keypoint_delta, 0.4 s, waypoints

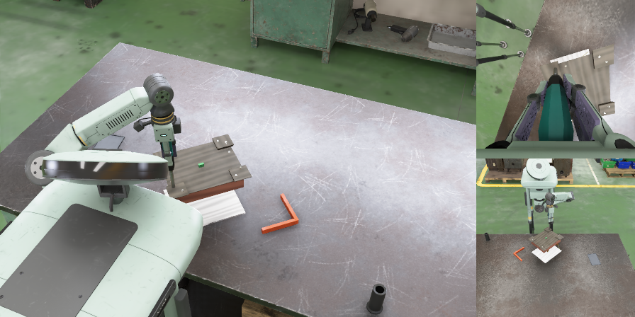R -222 1119 1192, 2 100 0, -7 0 100, 27. Base. Camera 1448, -1 69 73, 100 1 0

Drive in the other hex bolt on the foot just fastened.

R500501500498499527502499474
